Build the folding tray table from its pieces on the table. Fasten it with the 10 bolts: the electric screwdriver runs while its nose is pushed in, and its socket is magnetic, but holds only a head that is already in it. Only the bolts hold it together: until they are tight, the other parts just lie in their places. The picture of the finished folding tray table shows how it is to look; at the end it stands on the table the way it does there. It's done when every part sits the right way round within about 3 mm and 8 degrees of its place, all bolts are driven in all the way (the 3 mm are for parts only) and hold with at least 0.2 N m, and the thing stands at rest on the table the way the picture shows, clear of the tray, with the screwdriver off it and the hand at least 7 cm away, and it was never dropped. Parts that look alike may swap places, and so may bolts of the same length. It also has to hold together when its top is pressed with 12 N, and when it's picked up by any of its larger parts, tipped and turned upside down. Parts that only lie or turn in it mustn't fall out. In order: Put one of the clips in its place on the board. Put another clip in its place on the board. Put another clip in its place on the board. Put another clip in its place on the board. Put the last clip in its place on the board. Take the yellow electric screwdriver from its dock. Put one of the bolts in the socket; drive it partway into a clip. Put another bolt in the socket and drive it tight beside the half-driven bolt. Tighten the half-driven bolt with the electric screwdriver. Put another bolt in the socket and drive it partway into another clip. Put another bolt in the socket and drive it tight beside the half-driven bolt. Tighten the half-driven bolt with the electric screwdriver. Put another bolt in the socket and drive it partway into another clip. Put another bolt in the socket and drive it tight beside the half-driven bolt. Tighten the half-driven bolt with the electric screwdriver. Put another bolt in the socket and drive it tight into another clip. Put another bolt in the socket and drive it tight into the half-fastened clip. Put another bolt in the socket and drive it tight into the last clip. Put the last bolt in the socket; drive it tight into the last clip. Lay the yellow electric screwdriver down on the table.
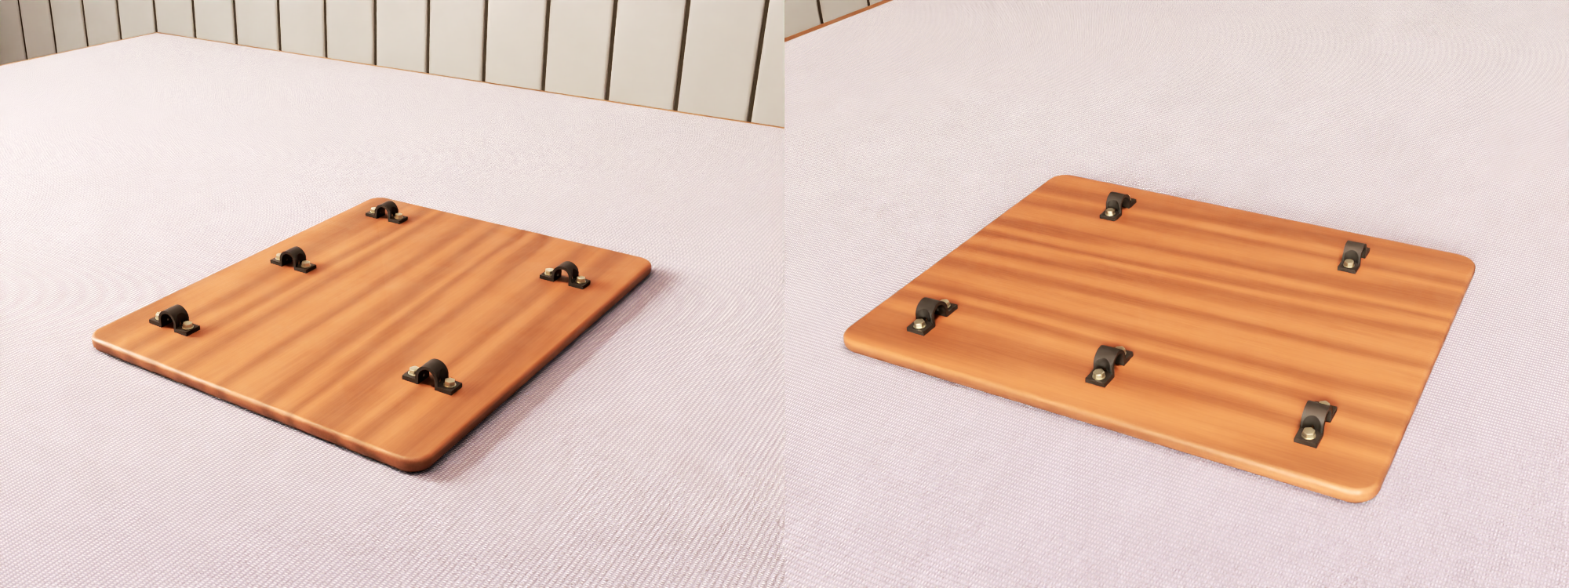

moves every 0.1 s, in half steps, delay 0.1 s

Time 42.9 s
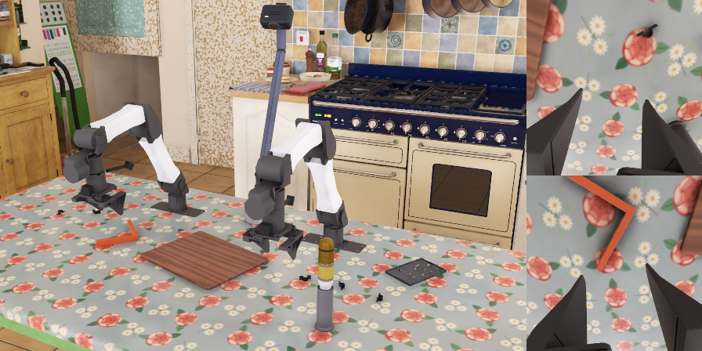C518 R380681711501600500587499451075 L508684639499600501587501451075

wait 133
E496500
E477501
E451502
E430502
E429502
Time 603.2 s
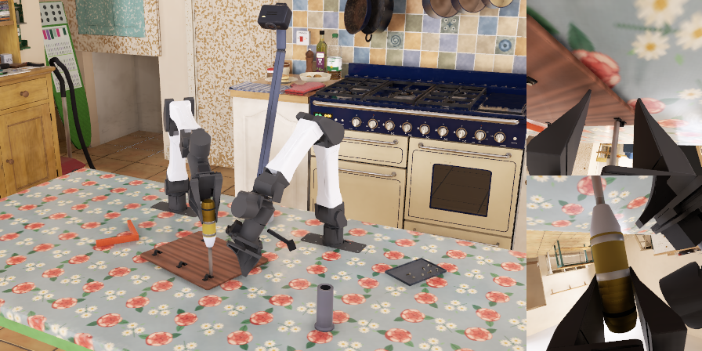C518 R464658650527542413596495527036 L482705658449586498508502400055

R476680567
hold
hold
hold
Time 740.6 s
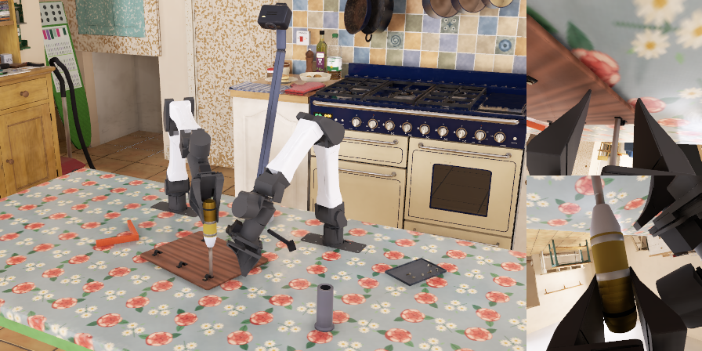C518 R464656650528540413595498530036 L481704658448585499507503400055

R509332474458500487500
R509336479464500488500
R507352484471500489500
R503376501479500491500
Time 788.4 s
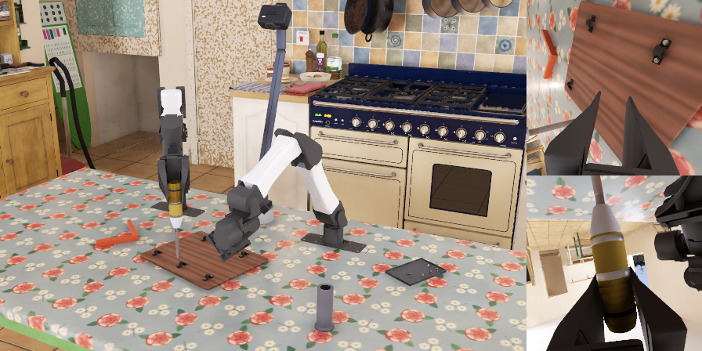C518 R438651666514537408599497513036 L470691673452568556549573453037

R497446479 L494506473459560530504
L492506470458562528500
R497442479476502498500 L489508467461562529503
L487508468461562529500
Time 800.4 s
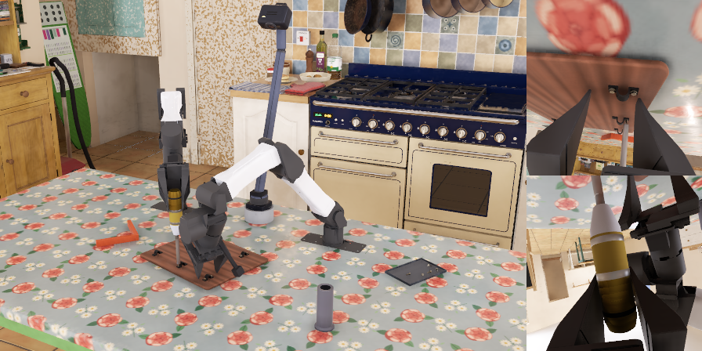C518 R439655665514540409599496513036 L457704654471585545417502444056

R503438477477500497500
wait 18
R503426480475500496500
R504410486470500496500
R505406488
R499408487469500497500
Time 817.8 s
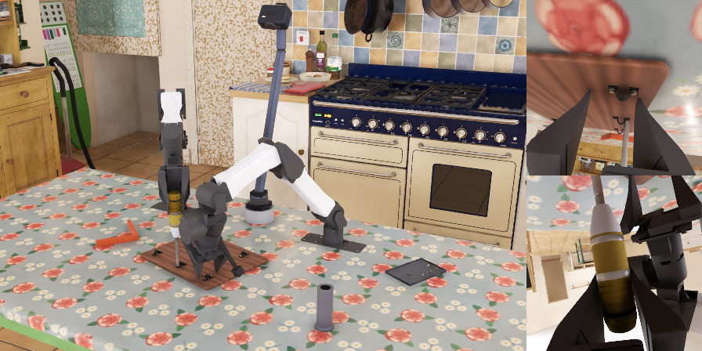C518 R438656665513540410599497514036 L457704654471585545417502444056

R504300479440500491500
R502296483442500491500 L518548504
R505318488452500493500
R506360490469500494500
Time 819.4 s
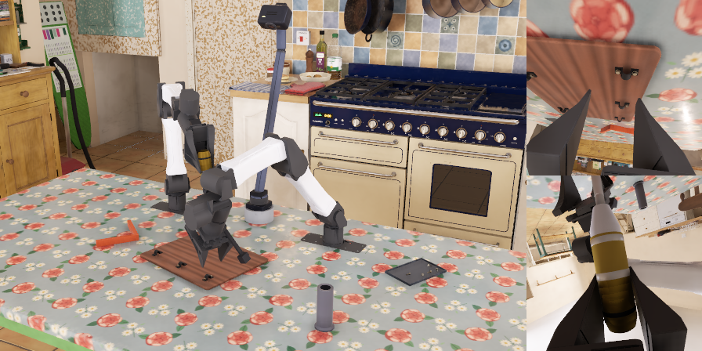C518 R462630682540526412592491539036 L462693649469586542420500440056

R518424511472494486500 L612486450488478495480
R511422503 L613492459488478495500
L616498465488476495494
L618500470488476495500
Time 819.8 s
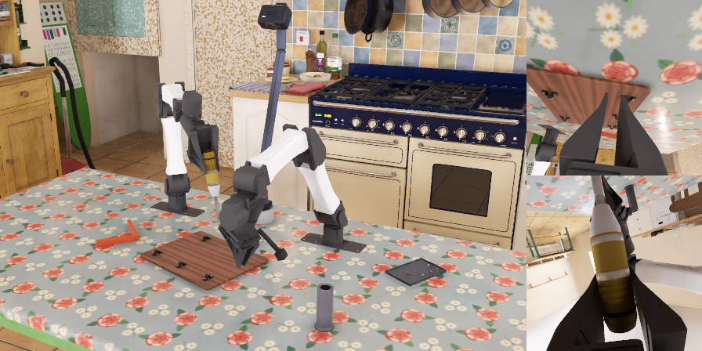C518 R464632685543526414590490542036 L487692638466589530432499427010

L620500473488476495500
L621498478487476493500
L622494480489474492500
L621494487489472492500
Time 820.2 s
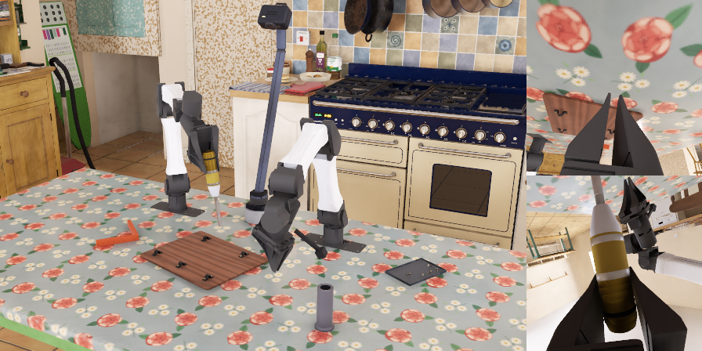C518 R464632685543526414590490542036 L510693634466592519446497416010

L621496494489472492500
L622496505490472490500
L623496506491472489500
L625500510490470487500
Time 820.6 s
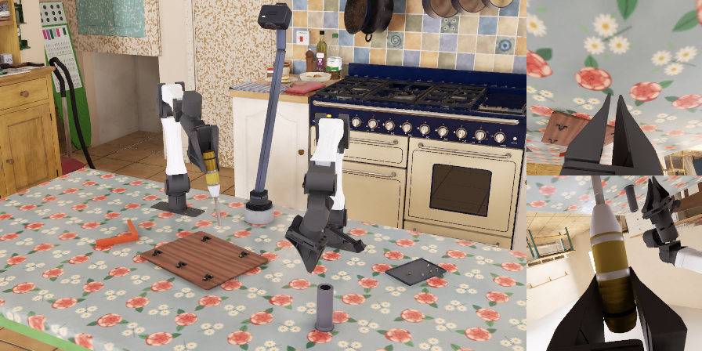C518 R464632685543526414590490542036 L531692633468594509461496408010

L627502513492470486500
L626500521492468486500
L621498523494468485500
L622500532496468484500
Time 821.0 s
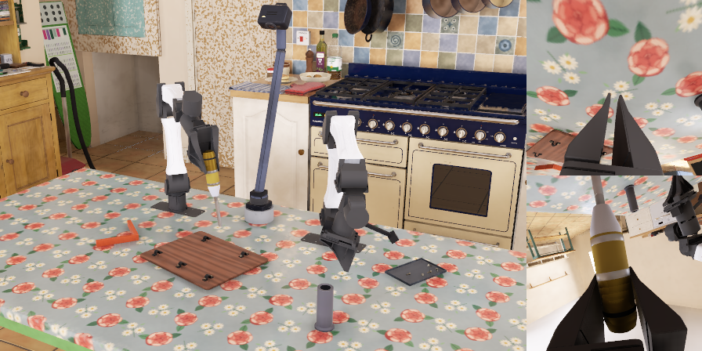C518 R464632685543526414590490542036 L555693636475597500482495402010

L621504540497468486500
L620504545497466486500
L614502548498466485500
L606504550500470484500
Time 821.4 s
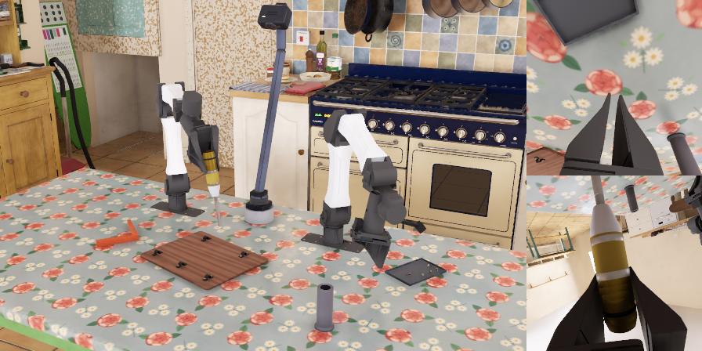C518 R464632685543526414590490542036 L578694644484599494505495400010

L593512551501472486500
L565530542504480491500
L539544528504490495500
L520546514504496500500
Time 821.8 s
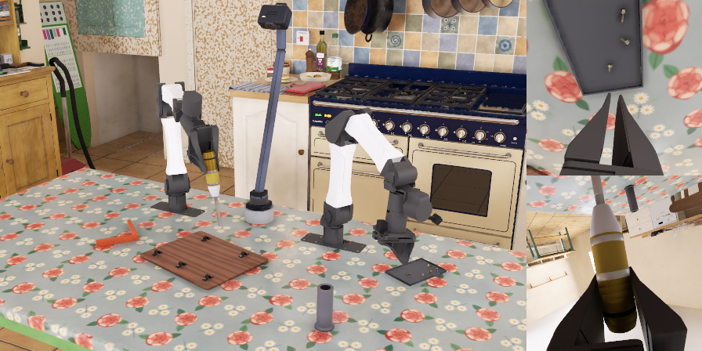C518 R464632685543526414590490542036 L595697652493600494523495403010

L509540508
hold
hold
L505510504
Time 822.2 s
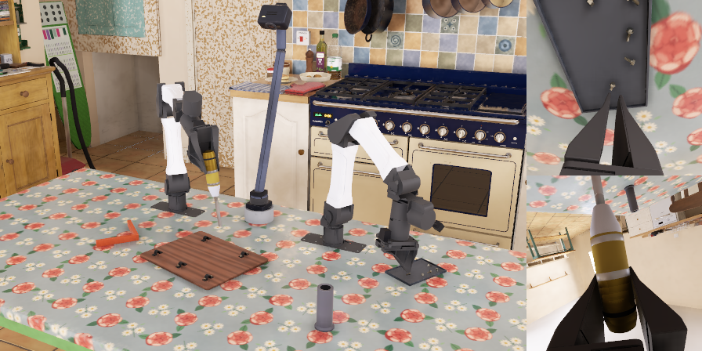C518 R464632685543526414590490542036 L597702654493600495525496403010

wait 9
L504506503501502497500
L505504502
L504500500501504497500
L503498498
L503504501502502499500
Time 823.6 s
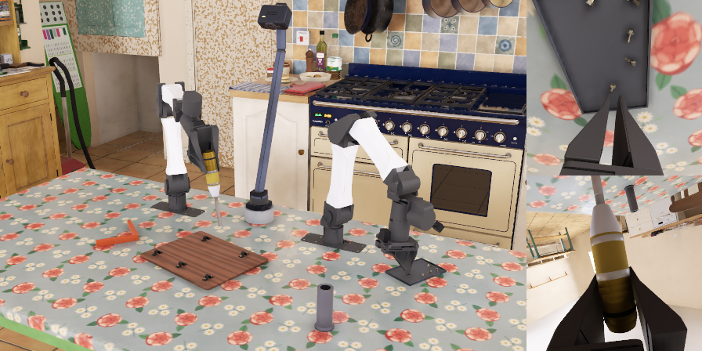C518 R464632685543526414590490542036 L597703654493600495524497403010

L501510502504500503500
L501516506506500503500
L498518505
L497514504505502502500
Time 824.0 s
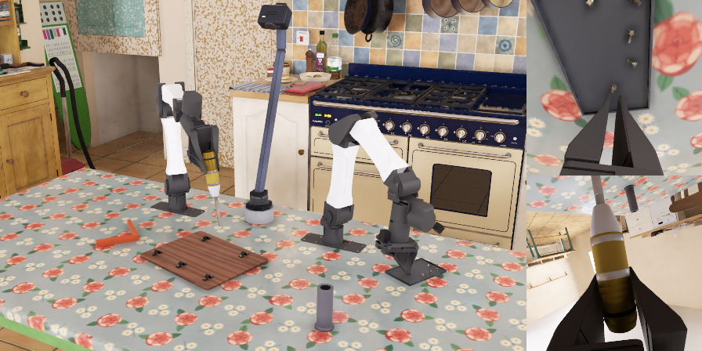C518 R464632685543526414590490542036 L597704654492600496524498403010

L498514505
L498516505506500503500
L497514504
hold
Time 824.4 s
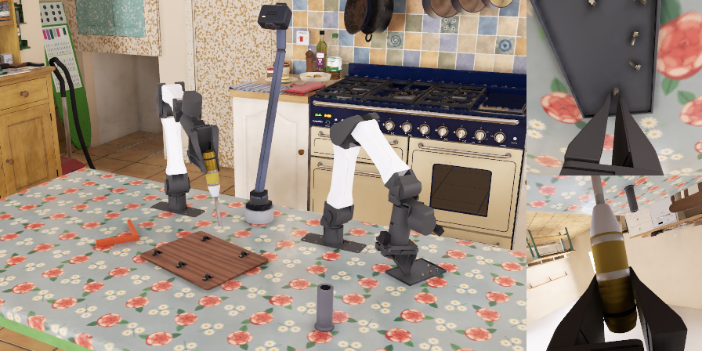C518 R464632685543526414590490542036 L596706655491600498524500403010

L499508503
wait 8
L499508503503500501490
hold
hold
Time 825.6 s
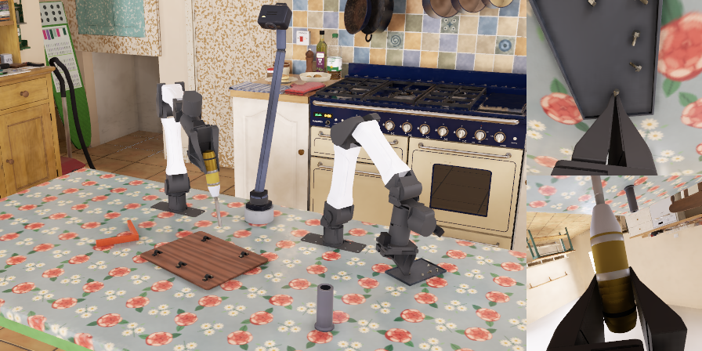C518 R464632685543526414590490542036 L596706655491600498524501403001

hold
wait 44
L499502503
L503482501500500500500
R509412500 L501460497496500497500
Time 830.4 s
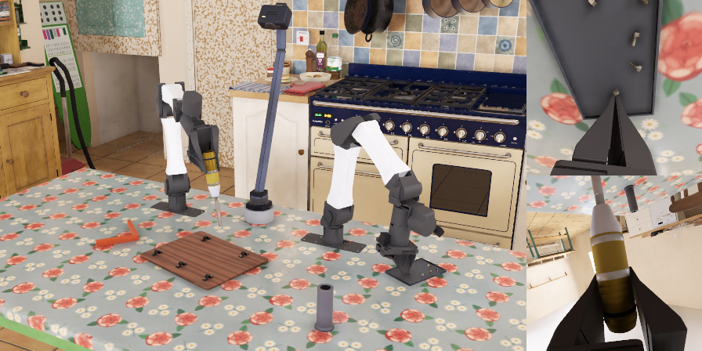C518 R464632685543526414590490542036 L596706655490600499524501403001

R508410498 L495440491495498498500
R508408498 L483430487495490503500
R510406497 L458442478499478510500
R510404497467496486500 L427462472502466515500
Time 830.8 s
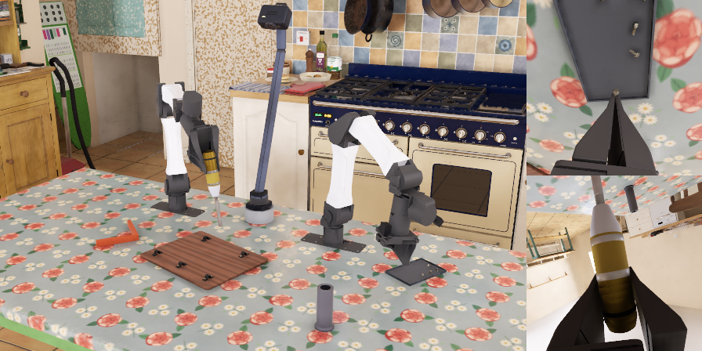C518 R464632685543526414590490542036 L593696653488599498531502405001

R510402497 L404480469506456522500
R509402495 L392492471509452525500
R509404495 L382498475515450526500
R510402497 L375500481519450526500
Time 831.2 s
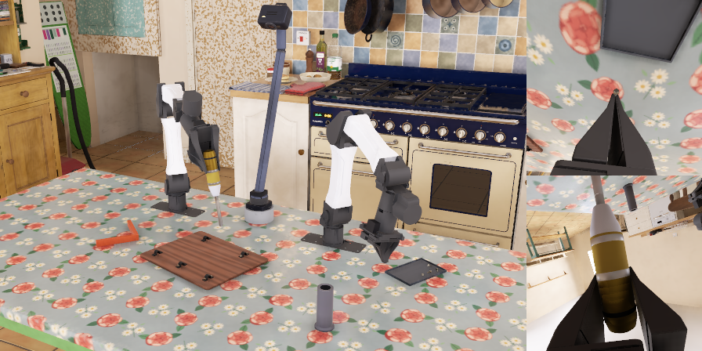C518 R464631685544525414590490542036 L576694648477597496555510417001

R509398495468498488500 L372500485521450525500
R509398495 L369500491524450526500
R509400495468498488500 L369504503530452524500
R509404495 L369510512536454523500
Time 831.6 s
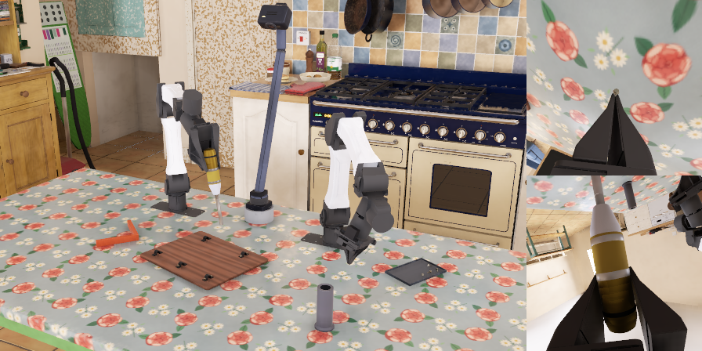C518 R465630685544524413590490542036 L551694646462592499576531443001

L368510519541456520500
L371508524545458518500
L373506528547458515500
L376506533551458513500
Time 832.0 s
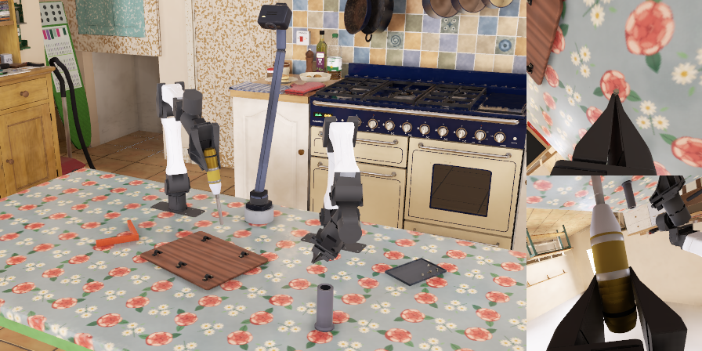C518 R465630685544524413590490543036 L527694649449585510583552479001

L377504539553460509500
L382502544556464505500
L387498548559466503500
L394494548562466500500
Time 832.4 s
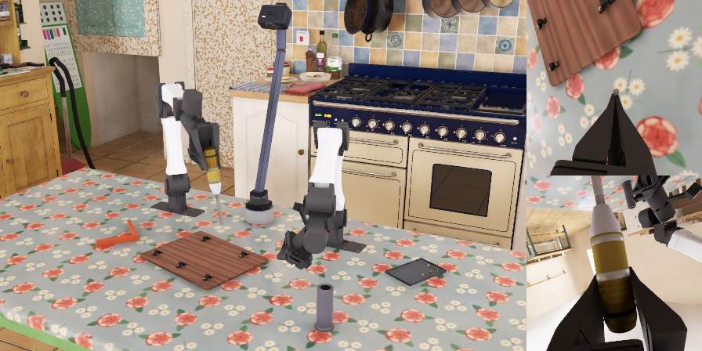C518 R465630685544524413590490543036 L503694657440577524580556521001

L400488554563468494500
L403486557563472490500
L407486559566474486500
L413488558565476484500
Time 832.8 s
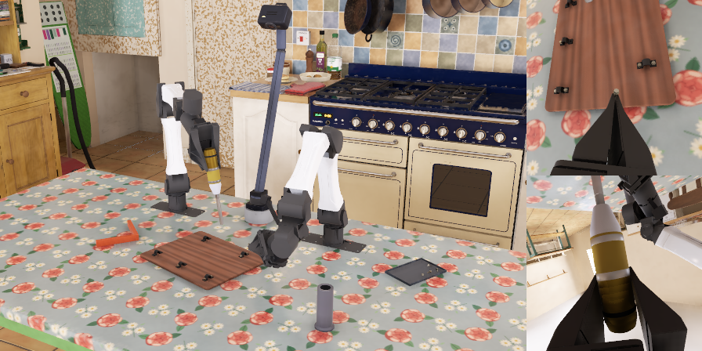C518 R465630685544524413590490543036 L484690667437566540574536557001

L425488558561480482500
L440488552548486484500
L458484540531490489500
L474484526514496497500
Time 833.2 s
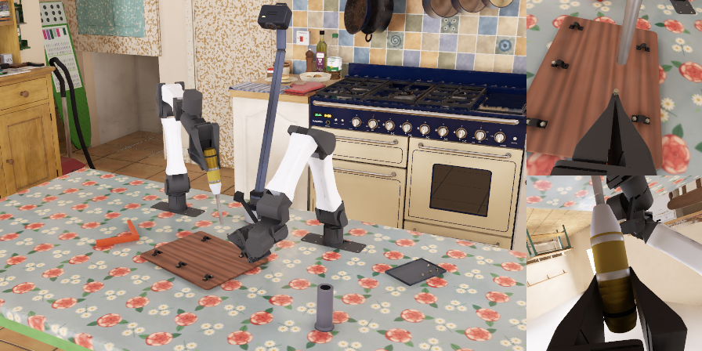C518 R465630685544524413590490543036 L470686677437556554568504574001

L485484518
L488484516500500504500
L491484512
L491486508
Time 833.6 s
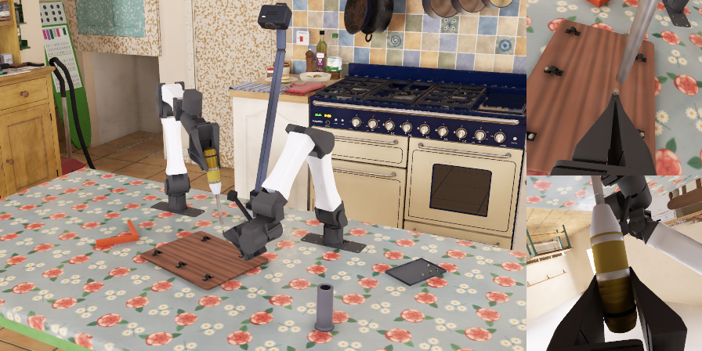C518 R465630685544524413590490543036 L467685680438555556567500574001

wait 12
R506408494
hold
hold
L497488502497500506500
L500486500493500508500
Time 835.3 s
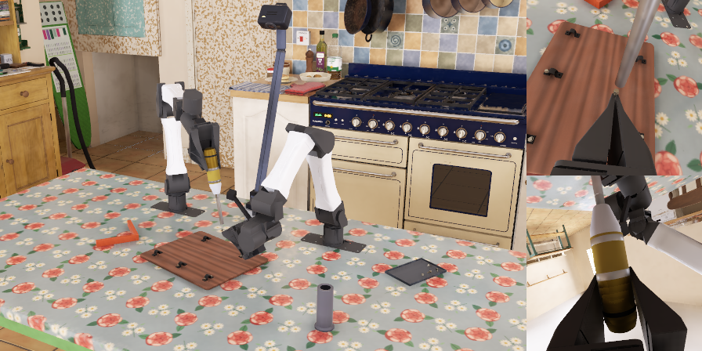C518 R465630685544524413590490543036 L467685680438555556567499574001

L503484496492502509500
L504482495492502509500
L505482493491502508500
L502484492492500507500
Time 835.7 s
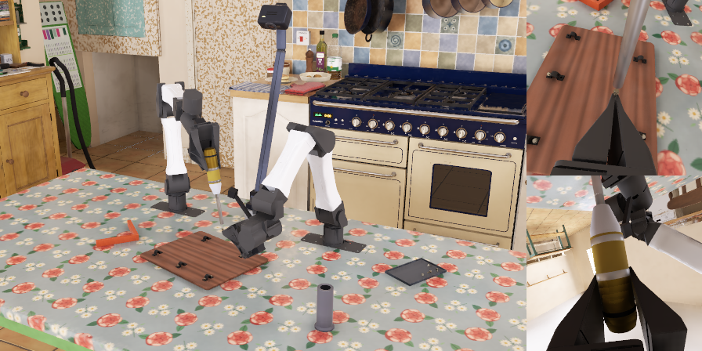C518 R465630685544524413590490543036 L467684679437555555567504574001

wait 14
L502492495
L502494495497498502500
L501498493498498501500
L502498495501498502500
L499492498503500505500
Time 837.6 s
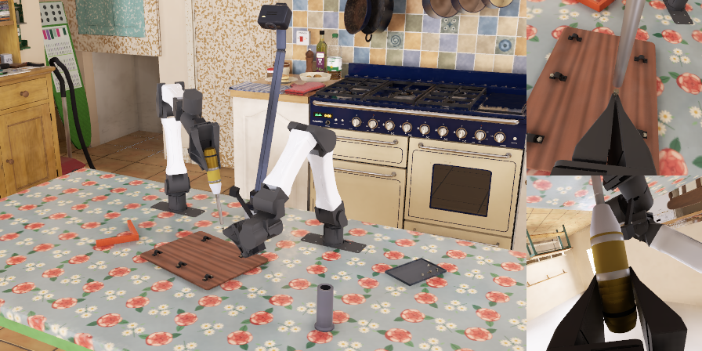C518 R465630685544524413590490543036 L468684679436555554567506574001

L497484504508500509500
L497484502508500509500
L498486501
L498490501505500504500
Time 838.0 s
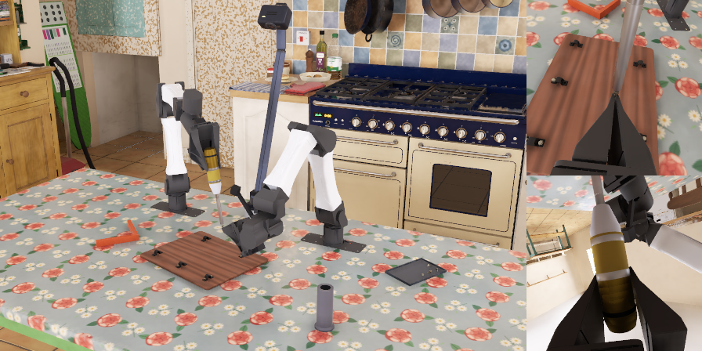C518 R465630685544524413590490543036 L467682679434551555567507574001

L497490499506500506500
hold
hold
hold
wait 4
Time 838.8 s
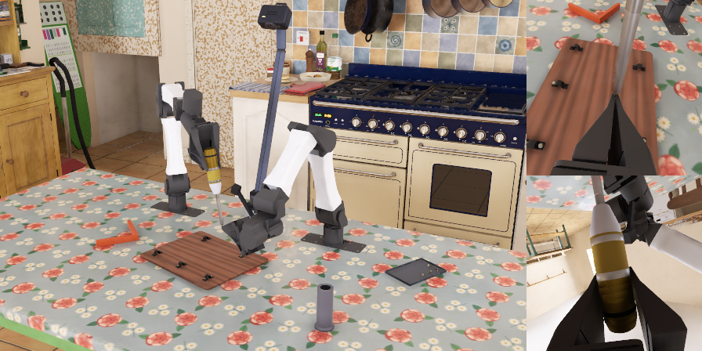C518 R465630685544524414590490543036 L467681680433549556567507574001

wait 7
R507438496480498493500 L496480500505500509500
R505482497495498498500 L489460501507500517500
R505526502509498504500 L487438501509500525500
R504566507523498508500 L485414502514500533500
R501588511530498513500 L483402503517500539500
R501596513533498514500 L483400503515500540500
R500574509525498511500 L487414501512500534500
R499534503513498507500 L491438500509500525500
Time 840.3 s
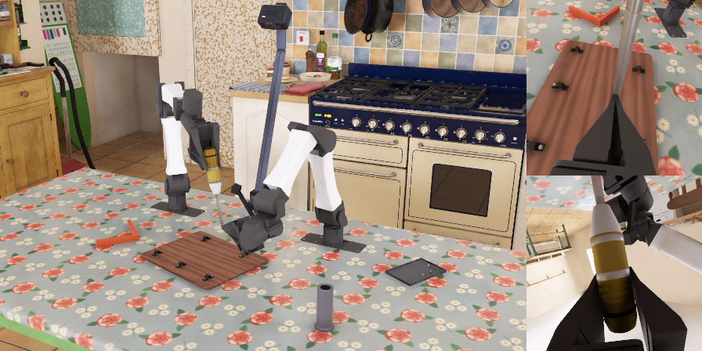C518 R465631685544525414590489543036 L466680680432547556567507574001

R501496497498500501500 L494460501504500516500
R503458494486500496500 L496480500500500509500
R502442492481500495500 L497488499500500504500
R505442493482498492500 L498490501
R503442494
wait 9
L500494500499500503500
L501506497495500496500
L503512496492500493500
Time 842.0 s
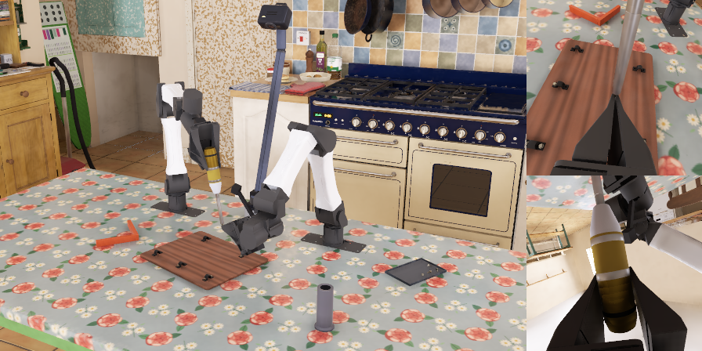C518 R465629684544524413590490543036 L467680679433549556567507574001

L503502494491498496500
L500488496
L499484498496498500500
L499490498
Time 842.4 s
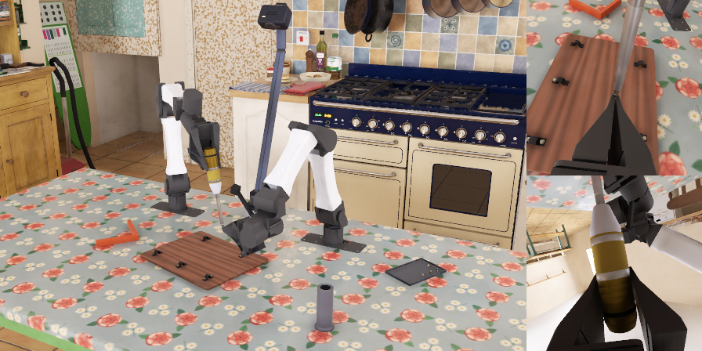C518 R465630685544524413590490543036 L467681679434552554567507574001

L501494497498498501500
L501496502501500502500
hold
L501492502502500503500
L499490503503500505500
L497490504505500504500
hold
hold
hold
L499490503
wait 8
L498494501502500503500
L500500500500500500500
L500506500499500498500
L497512506500502496500
L497514506503502496500
